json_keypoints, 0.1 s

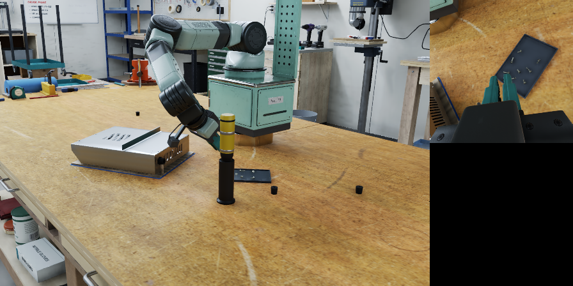R 340 234 855, -70 -8 -71, -1 99 -10, 10. Camera 1094 1133 1217, -61 -74 -29, -78 63 1
{"arm": {"points": [423.3, 243.8, 941.0, 339.9, 218.6, 857.0, 339.5, 248.6, 853.9]}}

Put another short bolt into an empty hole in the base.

{"arm": {"points": [420.6, 279.3, 913.0, 334.3, 244.9, 835.6, 328.9, 274.6, 834.3]}}
